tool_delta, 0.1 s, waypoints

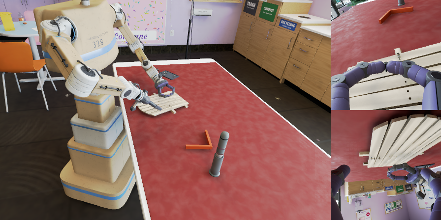R -37 652 1044, 42 65 64, -73 -18 66, 110, tips 0 -64 146, 0 63 147. L 74 695 1196, 52 28 -80, -85 21 -48, 1, tips 0 9 130, 0 -9 131. Base. Camera 758, 3 56 83, 100 -6 0

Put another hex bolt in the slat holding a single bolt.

R500500500500500500500t500500500i500500500 L509515519500509480499t500495497i500506496 B500500500
